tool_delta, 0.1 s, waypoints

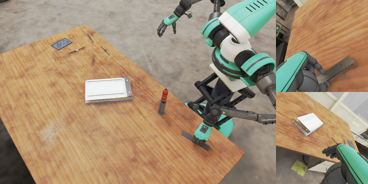R 258 833 1328, 0 100 0, -93 0 -36, 96, tips 15 -12 123, 21 106 124, 4 106 125, -13 107 122, -28 104 102. L 405 1100 645, 5 100 7, 59 -8 80, 11, tips 15 -28 124, 16 -63 125, 7 -44 66, -10 -42 58, -22 -41 53. Base. Camera 1115, 4 74 67, 100 -6 0

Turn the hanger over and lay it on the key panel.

R500501500500500500500 L499498502486500500490t501491498i501505499m500500500r500500500l500500500 B500500500
